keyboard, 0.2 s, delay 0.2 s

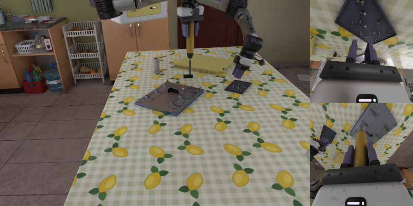R 134 235 1059, 0 100 0, -97 0 -26, 31. L 403 505 1228, -34 94 2, -5 0 -100, 24. Base. Camera 571, -3 47 88, 100 6 0

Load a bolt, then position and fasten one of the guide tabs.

R> a1 s2 x31 L> f6 s1
